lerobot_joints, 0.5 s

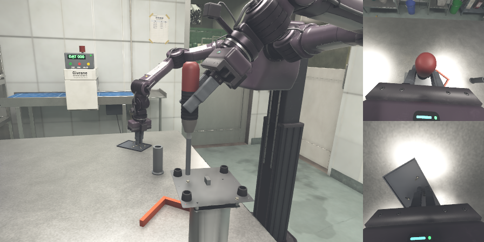R joints 79 25 -112 62 -63 -4 -164, 566 -215 16, 5 -10 -99, -91 -42 0, 9. L joints 37 96 -28 92 -56 10 87, 547 545 361, 67 -8 -74, -11 -99 0, 33. Torso joints 759. Base. Camera 687 989 447, -27 -93 -25, -96 27 3
{"right_j1.pos": 78.6, "right_j2.pos": 24.6, "right_j3.pos": -112.4, "right_j4.pos": 62.2, "right_j5.pos": -62.7, "right_j6.pos": -3.8, "right_j7.pos": -164.4, "right_grip.pos": 8, "left_j1.pos": 36.9, "left_j2.pos": 96.3, "left_j3.pos": -28.4, "left_j4.pos": 91.6, "left_j5.pos": -55.7, "left_j6.pos": 9.9, "left_j7.pos": 87.3, "left_grip.pos": 30, "t1.pos": 758.9, "forward.pos": 0.0, "left.pos": 0.0, "turn_left.pos": 0.0}

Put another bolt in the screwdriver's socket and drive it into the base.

{"right_j1.pos": 78.4, "right_j2.pos": 24.5, "right_j3.pos": -112.5, "right_j4.pos": 62.1, "right_j5.pos": -62.6, "right_j6.pos": -3.8, "right_j7.pos": -164.3, "right_grip.pos": 0, "left_j1.pos": 37.4, "left_j2.pos": 95.5, "left_j3.pos": -26.4, "left_j4.pos": 91.0, "left_j5.pos": -58.3, "left_j6.pos": 9.5, "left_j7.pos": 86.8, "left_grip.pos": 0, "t1.pos": 758.8, "forward.pos": -0.2, "left.pos": -0.2, "turn_left.pos": 0.0}
